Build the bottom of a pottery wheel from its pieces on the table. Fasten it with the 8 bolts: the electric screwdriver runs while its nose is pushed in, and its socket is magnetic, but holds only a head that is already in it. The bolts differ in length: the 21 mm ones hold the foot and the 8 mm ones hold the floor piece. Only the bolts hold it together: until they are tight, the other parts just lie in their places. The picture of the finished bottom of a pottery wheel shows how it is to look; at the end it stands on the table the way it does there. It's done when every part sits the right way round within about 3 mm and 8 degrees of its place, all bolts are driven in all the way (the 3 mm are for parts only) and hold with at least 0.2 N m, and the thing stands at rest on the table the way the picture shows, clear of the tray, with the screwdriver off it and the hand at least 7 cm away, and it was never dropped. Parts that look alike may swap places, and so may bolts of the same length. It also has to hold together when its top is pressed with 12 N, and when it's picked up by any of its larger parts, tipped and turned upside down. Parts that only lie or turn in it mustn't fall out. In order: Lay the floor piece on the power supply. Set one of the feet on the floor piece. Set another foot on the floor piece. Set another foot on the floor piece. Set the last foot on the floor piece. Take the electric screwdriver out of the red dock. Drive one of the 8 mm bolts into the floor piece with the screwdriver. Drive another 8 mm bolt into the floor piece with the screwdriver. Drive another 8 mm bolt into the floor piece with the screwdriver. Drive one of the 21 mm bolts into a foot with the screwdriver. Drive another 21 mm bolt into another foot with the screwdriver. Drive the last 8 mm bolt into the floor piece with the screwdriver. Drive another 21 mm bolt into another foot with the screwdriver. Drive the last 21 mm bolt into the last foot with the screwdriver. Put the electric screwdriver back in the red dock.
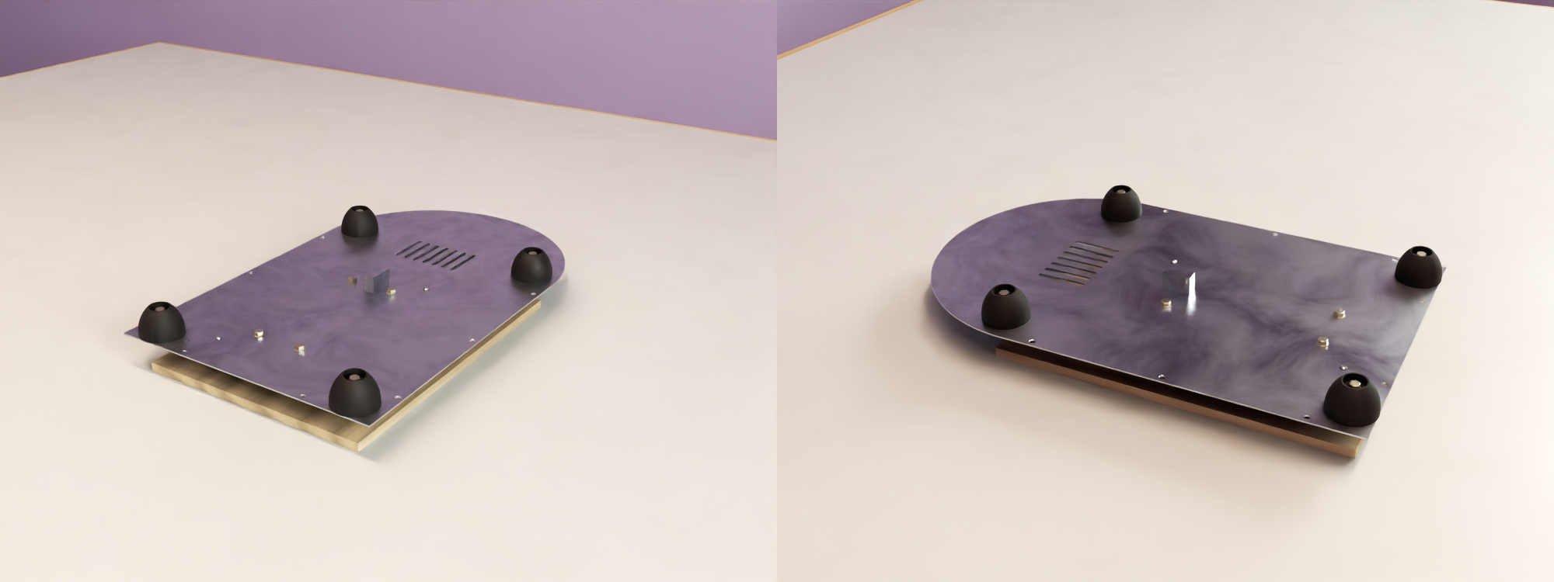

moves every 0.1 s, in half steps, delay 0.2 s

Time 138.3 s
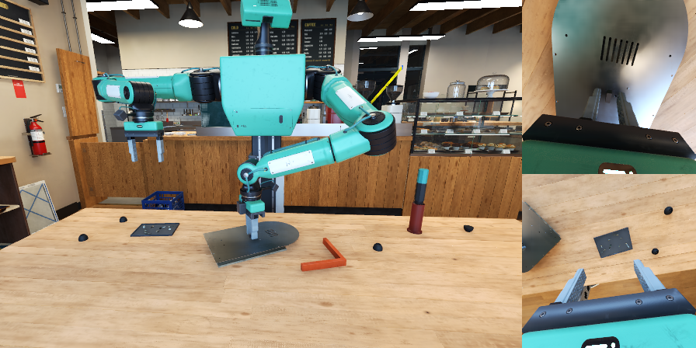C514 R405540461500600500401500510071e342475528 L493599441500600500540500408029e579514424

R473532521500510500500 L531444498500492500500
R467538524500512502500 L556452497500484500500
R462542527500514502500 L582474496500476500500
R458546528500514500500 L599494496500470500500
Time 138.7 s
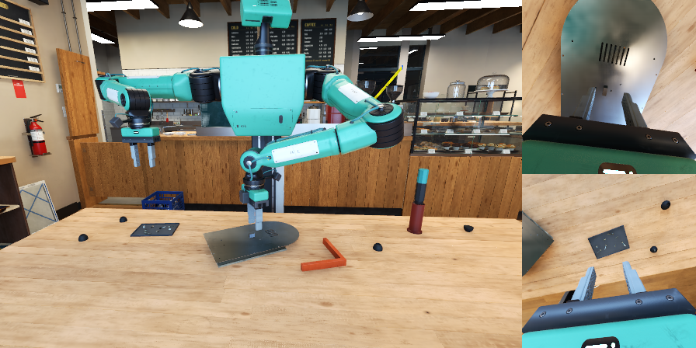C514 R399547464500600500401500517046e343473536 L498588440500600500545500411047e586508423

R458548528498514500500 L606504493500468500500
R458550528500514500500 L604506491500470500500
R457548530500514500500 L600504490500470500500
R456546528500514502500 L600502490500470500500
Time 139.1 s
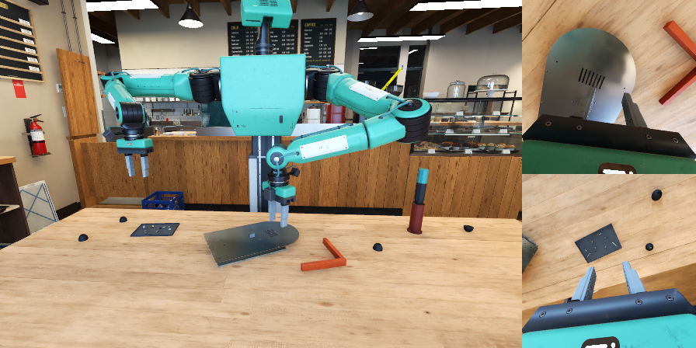C514 R390557470500600500404500527046e344470544 L519588438500600500563500423047e608506430

R458546528500514502500 L602502490500470500500
R459548528500514500500 L604504491500470498500
R459548528500516500500 L604504493500470498500
R459548528500516500500 L602504492500470500500
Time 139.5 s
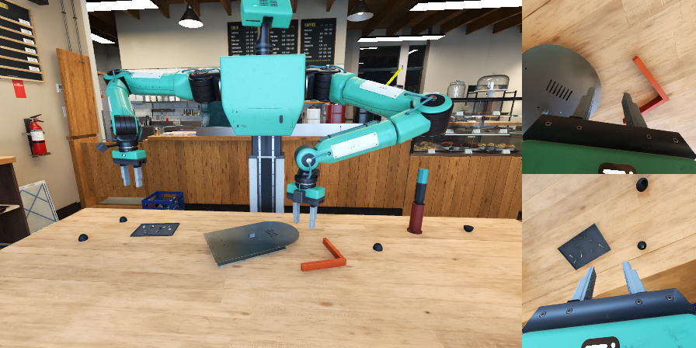C514 R381566475500600500406500535046e345468548 L537588436500600500577500436047e623503437

R457548530500514500500e502500511 L604506491500470500500
R455548530500514502500 L604506491500468500500
R453548531498514502500 L604504493500468500500
R457546532500514500500 L603504495500470500500
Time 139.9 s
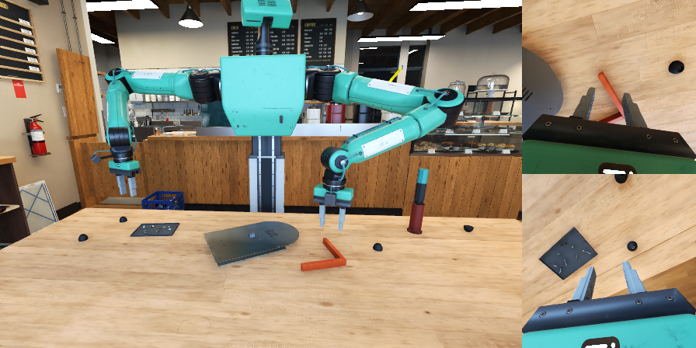C514 R372577481500600500411500545046e345466550 L559590434500600500589500455047e640498451

R459544530500514500500 L603504495500470500500
R465538523500512500500 L597504493500472500500
R472530519500510502500 L586502491498474500500
R481522514500506500500 L567502491500480500500e519478535
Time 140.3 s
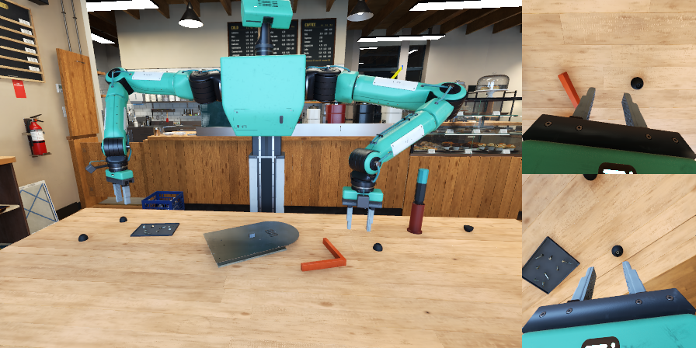C514 R363587487500600500416500554046e345466550 L580591433500600500597500476047e653493467

R488514510500504500500 L544502493500486498500
R493506505 L526500495500492498500
L513500498
hold
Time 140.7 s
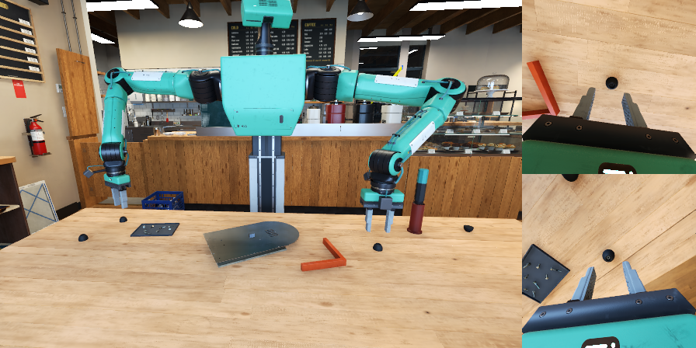C514 R360591489500600500418500557046e345467549 L592591431500600500599500488047e658488475

hold
hold
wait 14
R500502502
R500508502
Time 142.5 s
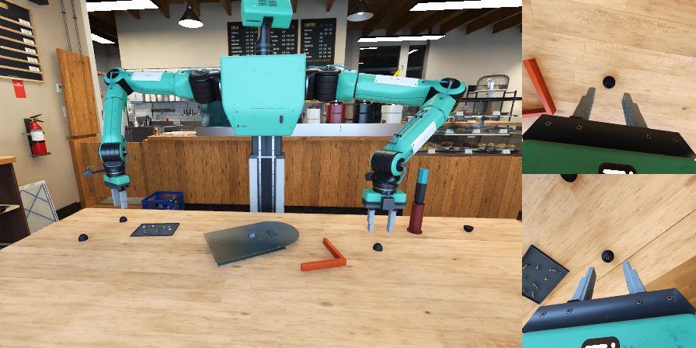C514 R359591489500600500418500557046e345467549 L593591431501600501599500489047e658488476

R502518500
R504536499
R502548498
R502548500
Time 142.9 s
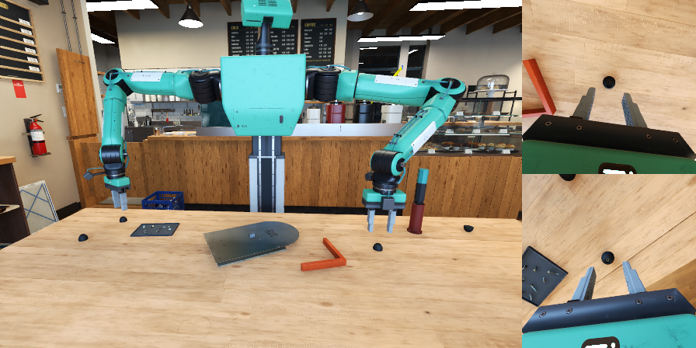C514 R359594489500600500418500557046e345468547 L593591431500600501599500489047e658488476

R502540500
R502530502
R499520504
R500512502
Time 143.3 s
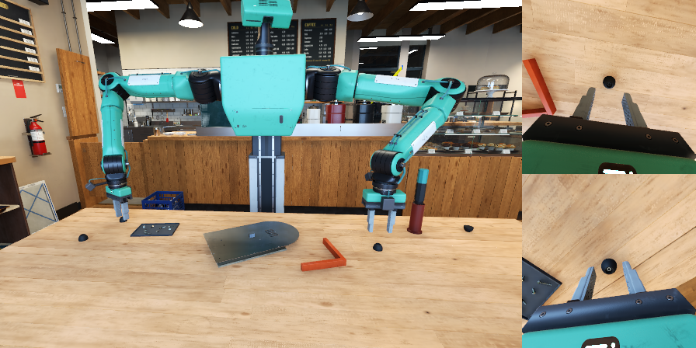C514 R360605489500600500418500557046e343474539 L593591431501600501599500489047e658488476

R502506502
hold
R500500502
R500500500500500500469
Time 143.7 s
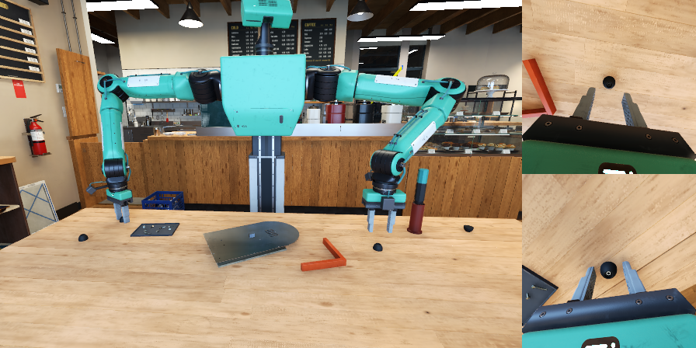C514 R360607489500600500418500557046e343475538 L593591431501600501599500489047e658488476

hold
hold
hold
hold
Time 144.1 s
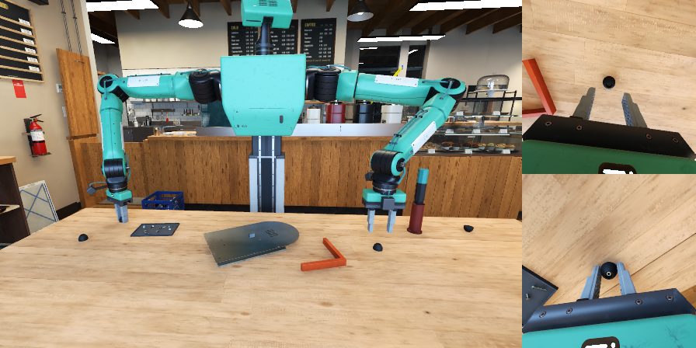C514 R360607489500600500418500557027e343475538 L593591431500600501599500489047e658488476

hold
hold
hold
hold
hold
hold
R502498502
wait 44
R500496502
R500488502
R502474502
R502458500
R504442499
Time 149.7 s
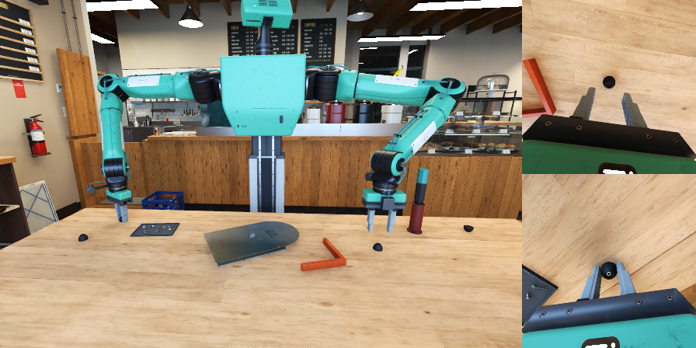C514 R359605489500600500418500557027e343473539 L593591431501600501599500489047e658488476

R511430496e509474547
R531432486500498500500
R563452472500492500500
R588474461500486500500
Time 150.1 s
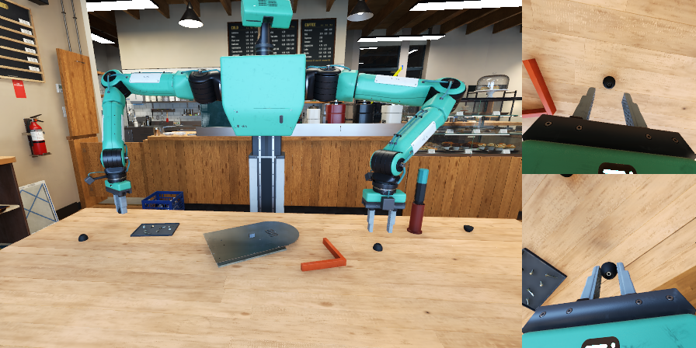C514 R360595488500600500418500557027e344469546 L593591431501600501599500489047e658488476

R599490453500482500500
R599496453500484500500
R599498455500484500500
R601498457498484500500
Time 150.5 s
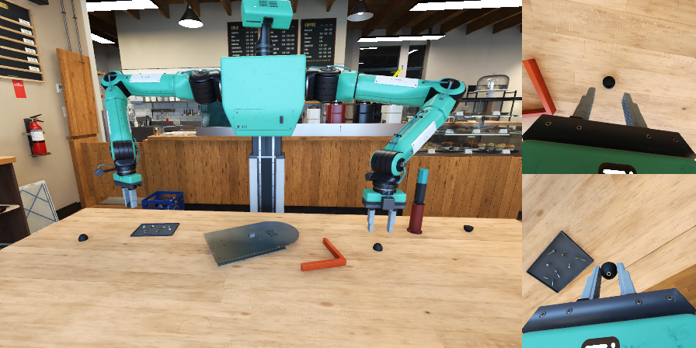C514 R376588481500600500413500550027e344472542 L593591431500600501599500489047e658488476

R605498458498484500500e502548411
R604500460500484498500
R600502459500484498500
R598504459500484500500e519554398
